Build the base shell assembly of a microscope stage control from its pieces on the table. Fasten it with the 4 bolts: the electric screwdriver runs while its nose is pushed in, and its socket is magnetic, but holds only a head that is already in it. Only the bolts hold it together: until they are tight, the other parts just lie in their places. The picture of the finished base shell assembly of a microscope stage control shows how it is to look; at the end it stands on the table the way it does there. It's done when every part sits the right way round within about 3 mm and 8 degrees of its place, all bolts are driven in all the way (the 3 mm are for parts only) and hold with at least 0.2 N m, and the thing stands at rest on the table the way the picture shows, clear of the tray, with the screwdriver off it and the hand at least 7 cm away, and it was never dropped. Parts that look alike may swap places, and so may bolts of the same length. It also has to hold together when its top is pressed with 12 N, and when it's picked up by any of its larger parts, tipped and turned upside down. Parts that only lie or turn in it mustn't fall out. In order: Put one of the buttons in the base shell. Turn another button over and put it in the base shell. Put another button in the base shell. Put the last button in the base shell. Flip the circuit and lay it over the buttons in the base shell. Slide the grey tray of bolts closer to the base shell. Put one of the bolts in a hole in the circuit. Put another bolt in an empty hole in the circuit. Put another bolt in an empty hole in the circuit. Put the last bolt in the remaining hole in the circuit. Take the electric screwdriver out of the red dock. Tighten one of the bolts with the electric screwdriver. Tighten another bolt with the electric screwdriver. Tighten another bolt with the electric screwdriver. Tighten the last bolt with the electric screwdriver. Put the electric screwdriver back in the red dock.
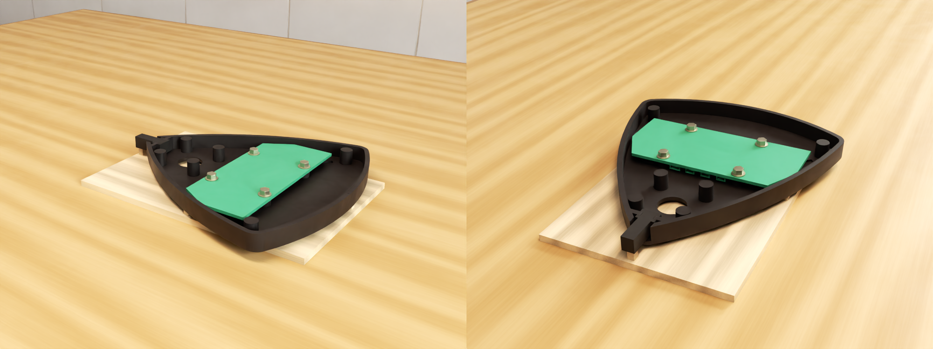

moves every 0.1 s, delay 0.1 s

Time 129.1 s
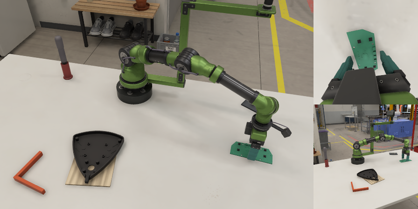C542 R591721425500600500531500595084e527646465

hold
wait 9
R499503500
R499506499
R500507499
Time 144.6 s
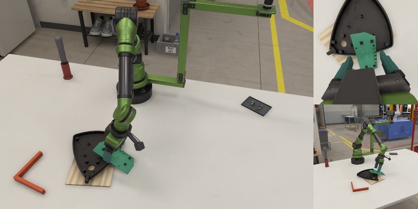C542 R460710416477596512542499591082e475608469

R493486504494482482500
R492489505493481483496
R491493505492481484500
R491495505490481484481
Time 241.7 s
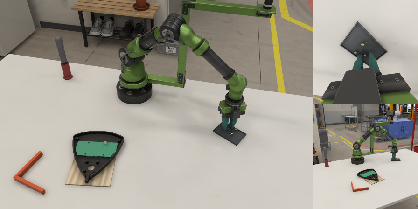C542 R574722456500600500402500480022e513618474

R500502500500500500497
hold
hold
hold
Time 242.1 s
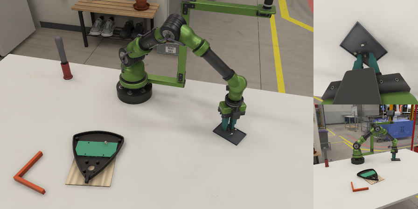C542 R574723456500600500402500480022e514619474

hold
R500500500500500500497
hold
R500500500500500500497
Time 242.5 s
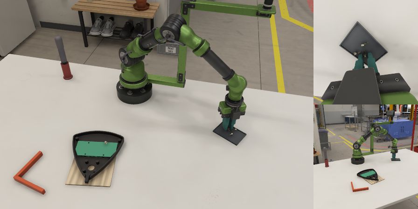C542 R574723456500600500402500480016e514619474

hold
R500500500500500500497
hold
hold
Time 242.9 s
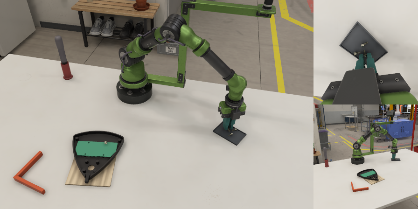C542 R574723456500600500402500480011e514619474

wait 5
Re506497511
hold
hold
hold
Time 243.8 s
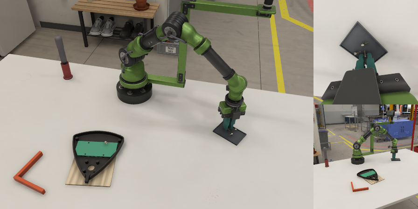C542 R574723456500600500402500480011e515618477

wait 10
R500500500500500500494
R499492500500500500494
R496480499500500500494e488492498
R487474496502497504500e482491494
R474473492503493509500
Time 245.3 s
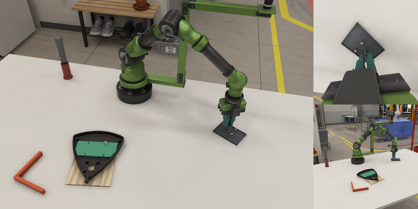C542 R573718456500600500402500480011e513616477

R465476490505491511500
R460481489506490512500
R458487487506490513500
R456490485507490513500
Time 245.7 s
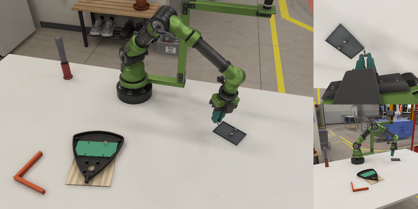C542 R556707451483598506407486465011e506612476

R456492485508490513500
R456494486508489513500
R456496487509489512500
R456497486510490512500
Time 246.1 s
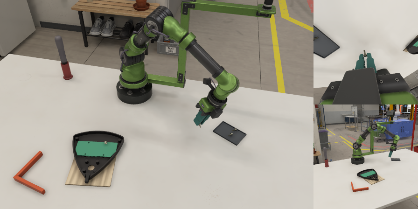C542 R537704445463592513418474449011e502612474

R456497487510490513500
R455496487510491512500
R455497488511491512500
R455499488512491512500
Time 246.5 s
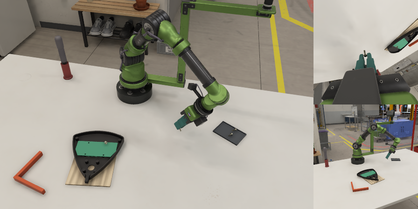C542 R520702439447583519430470435011e500613470

R455500487512491511500
R455500487512492511500
R455499486512492511500
R456499487513493511500
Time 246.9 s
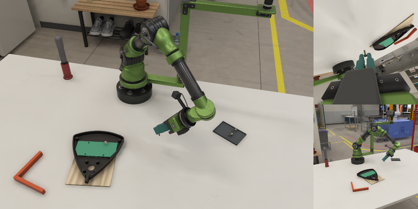C542 R497702433429566525446473420011e498616466

R455500488513494510500e495511487
R455501488513494510500
R456501487513494510500
R457503486513495509500
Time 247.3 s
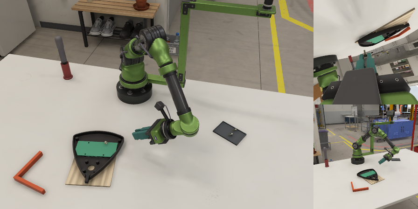C542 R477702427418548530458483411011e497621460

R457506487513496509500
R456508488512496509500
R458510488510496507500
R464512489508497505500
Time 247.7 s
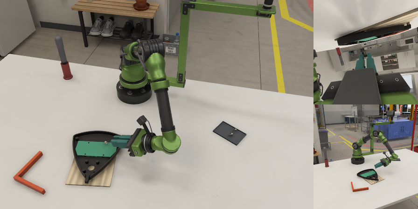C542 R457705421410531532465496407011e495629454

R475515491505499504500
R486517494
R494512497500499500500
R498505499
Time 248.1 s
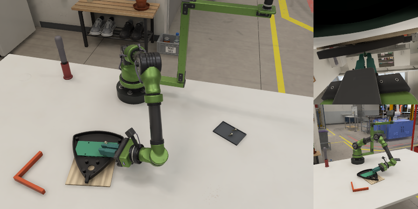C542 R448711418409524533466500406011e493637448

hold
hold
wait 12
R502502500
R503503500
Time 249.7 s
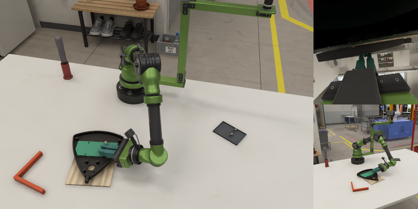C542 R448712418409525532467500406011e493638448

R502503500
R500502500
hold
R499501500
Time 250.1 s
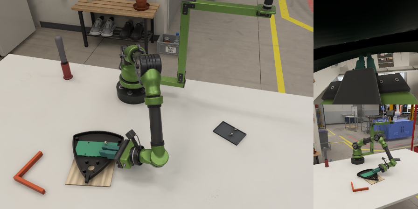C542 R448713418409525532467500406011e493639447

R500502500
R500502500
hold
R500501500
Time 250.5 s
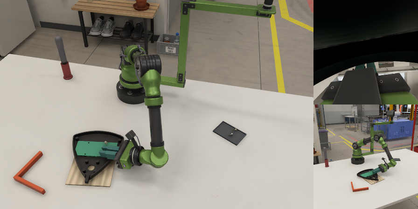C542 R448714418409525532467500406011e493639447

hold
hold
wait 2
Re513502503
hold
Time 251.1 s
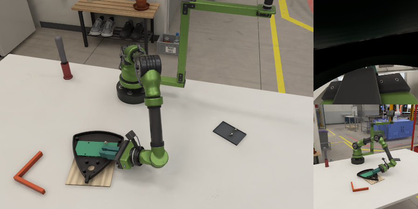C542 R448714418409525532467500406011e493639447

hold
hold
hold
hold
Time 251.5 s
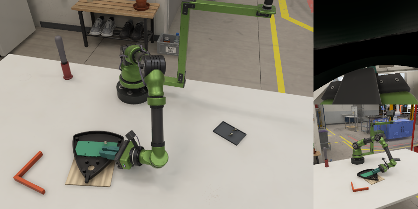C542 R448714418409525532467500406011e496640448

hold
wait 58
R500500500500500500514
R500500500500500500506
hold
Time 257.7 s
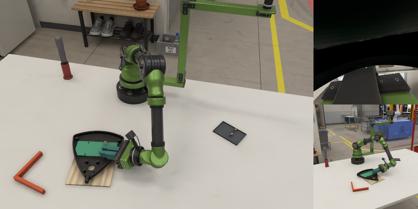C542 R448714418409525532467500406011e496640448

hold
R500497500
R502487501
R507479503497501500500
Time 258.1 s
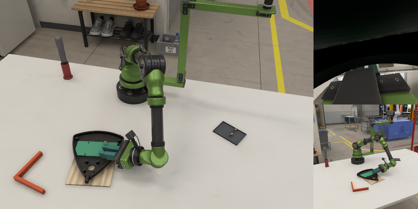C542 R448714418409525532467500406017e496639448

R519480505489503498500
R530485507482505497500
R535489508480507497500
R536492509479508497504
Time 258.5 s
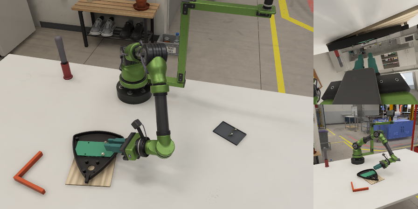C542 R454706419410530532464490407017e498630454

R537494509479508497500
R536496509479509497500
R536497509480510497500
R536498509480511497500
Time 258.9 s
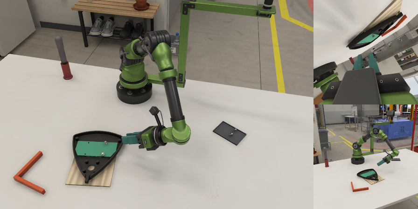C542 R473703424416546529451461422021e500623460

R536499509480511496500
R535500510480512496500
R534500510481513496500
R535500509482513495500
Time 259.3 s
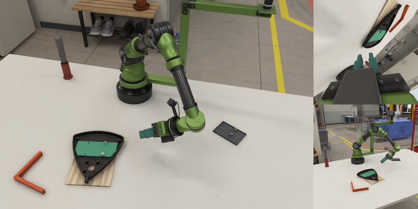C542 R489702428424560527437443447021e502619465

R535499509482514495500
R534499509482515495504
R535500509482516495500
R535500509483516495500
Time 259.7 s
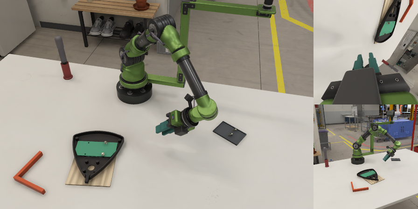C542 R504702433434572523424438479021e504615470

R535500509484517494500
R534501509485517494497
R534501508486517494500
R534501508486518494500e501497505
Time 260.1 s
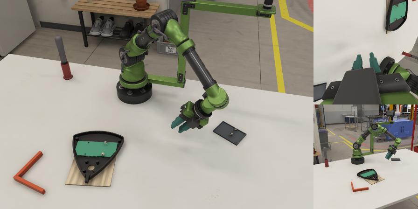C542 R520702437446582519419443515025e506613474

R534502508486519494500e498498501
R534503509487519493500
R535504508488519492500e501499502
R535504508489519492500
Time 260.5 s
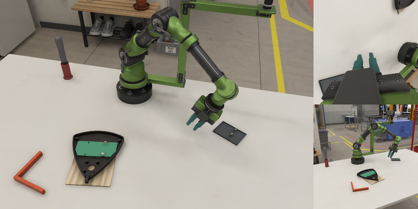C542 R535703441459590514423458548022e507612476

R535504509490520493500e503501501
R536503509491520492500e502502499
R535504508491520492500e502502499
R536505509492520492500e503503498
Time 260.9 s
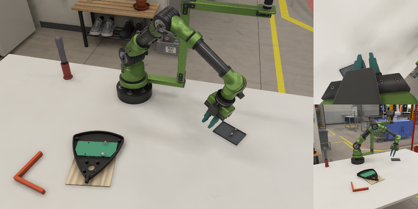C542 R551705444474596510438475574022e508613476

R537506510493520491500
R538508510494520491500e507506497
R538510510494520491500e506510493
R536512510495519492500e507512492
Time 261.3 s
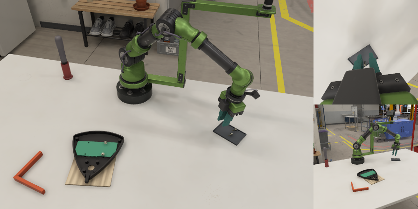C542 R565707448487599505458490590022e511615476

R533516508497515493500e510515491
R527519506498510495500
R516520503499505497500
R507518502
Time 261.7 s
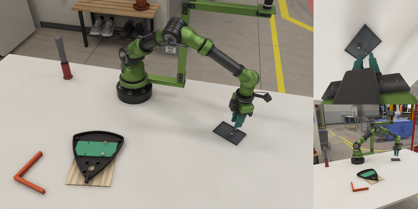C542 R582714453499600501483499599022e516622472

R502510501
hold
hold
hold
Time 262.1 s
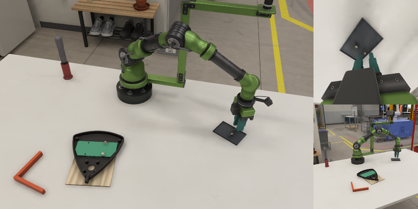C542 R583719453500600501484499599022e518624472

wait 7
R500502500
R500506499499500500500
R500508499499499500500
R500507500
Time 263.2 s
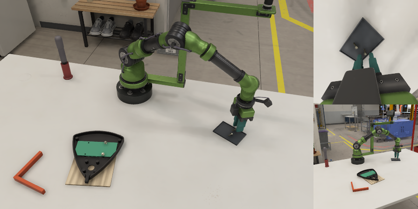C542 R583721453500600500484500599022e518625472

R500505500
R500503500
R500501500500500500497
hold
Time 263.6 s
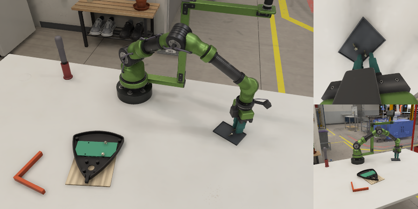C542 R583723453500600500483500599022e519626471

hold
R500500500500500500497
hold
R500500500500500500497
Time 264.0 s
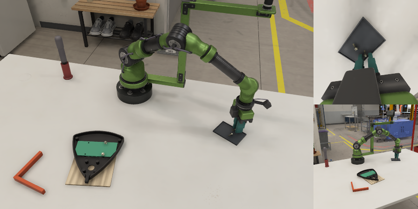C542 R583723453500600500483500599017e519626471

hold
R500500500500500500497
hold
R500500500500500500497
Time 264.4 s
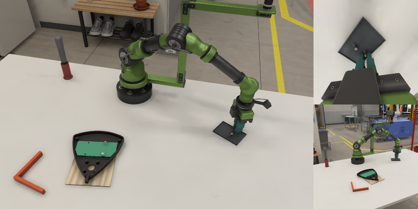C542 R583723453500600500483500599012e519626471

hold
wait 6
Re512493521
hold
hold
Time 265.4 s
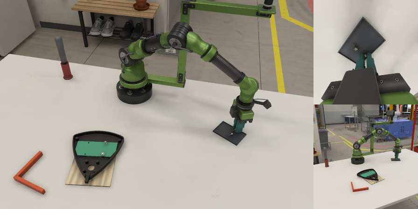C542 R583723453500600500483500599011e521624475

hold
hold
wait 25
R499494500500500500495
R498482500e489492496
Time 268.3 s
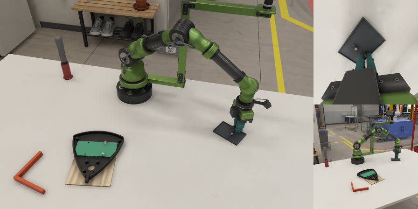C542 R583723453500600500483500599011e522624477

R491471498500501498500
R479465496499502494500
R469467496499502491500e456465507
R463473496499502490500
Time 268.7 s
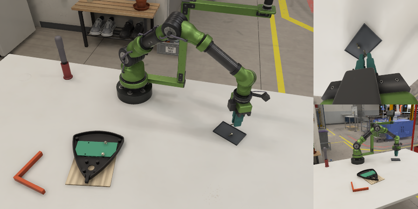C542 R579711452505600499485502599011e513616477

R459479495499503489500
R457483494499503489500
R456486494500502489500
R455489494500502489500
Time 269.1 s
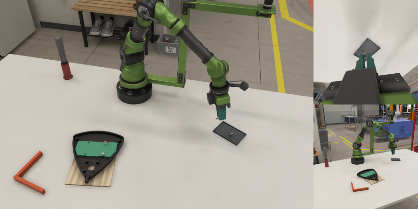C542 R561701450522598496490506599011e492602483

R454491494499503489500
R453493493499503488500
R452494492500503488500
R451495493500502488500
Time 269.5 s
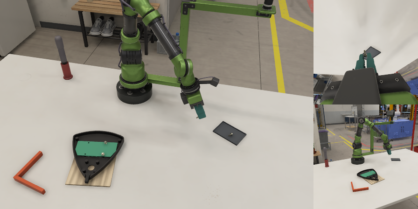C542 R543697447537593494494509599011e476595494

R451496494500502488500
R452498493500502487500
R452499493500502487500
R452499494500502488500
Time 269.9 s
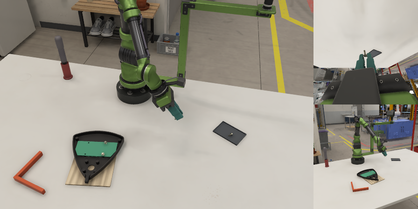C542 R519695444556582492501509600011e470594502

R452499494500502488500
R452500494500501488500e465508486
R453501493500501488500
R454501493500502487500
